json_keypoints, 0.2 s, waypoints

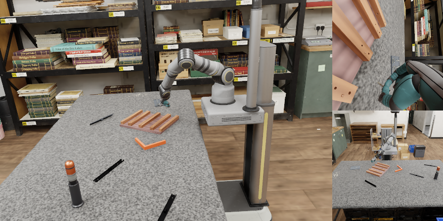R 385 -236 69, -45 -30 -84, 56 -83 0, 0, tips 15 33 90, 16 44 91, 5 37 58. Base. Camera 391 1571 743, 0 -93 -36, -100 2 -6
{"arm": {"points": [439.0, -199.7, 170.3, 379.2, -227.3, 69.5, 390.3, -243.9, 69.5], "thumb": [15.3, 33.3, 90.1], "index": [15.9, 43.7, 91.3], "middle": [5.3, 37.2, 57.6]}, "base": [0.0, 0.0, 0.000]}

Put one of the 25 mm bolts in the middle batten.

{"arm": {"points": [444.4, -161.5, 158.4, 372.2, -204.1, 71.9, 384.3, -219.9, 71.8], "thumb": [15.5, 34.2, 89.8], "index": [16.0, 42.4, 90.5], "middle": [5.2, 37.2, 57.6]}}
